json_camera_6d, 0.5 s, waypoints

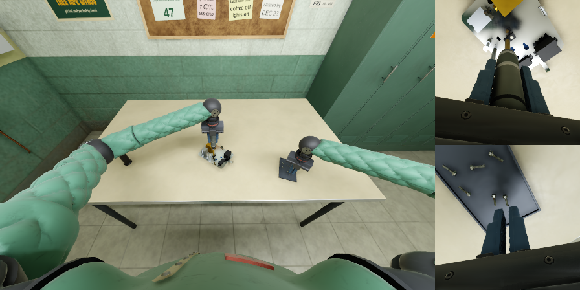R 411 144 798, 0 68 73, 82 42 -39, 6. L -24 -26 806, 1 67 74, 100 -1 0, 30. Base. Head -1 47. Camera 735, 0 -67 -74
{"right": {"position": [0.411, 0.144, 0.798], "rotation": [0.572, -0.601, 0.559, 0.821, 0.421, -0.386], "gripper": 0.006}, "left": {"position": [-0.024, -0.026, 0.806], "rotation": [-0.013, -0.738, 0.674, 1.000, -0.014, 0.005], "gripper": 0.030}, "base": [0.000, 0.000, 0.000], "head": [-0.011, 0.825]}

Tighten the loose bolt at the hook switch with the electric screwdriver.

{"right": {"position": [0.411, 0.144, 0.798], "rotation": [0.575, -0.600, 0.557, 0.818, 0.423, -0.389], "gripper": 0.008}, "left": {"position": [-0.024, -0.022, 0.809], "rotation": [-0.003, -0.741, 0.671, 1.000, -0.006, -0.002], "gripper": 0.000}, "base": [0.000, 0.000, 0.000], "head": [-0.012, 0.825]}
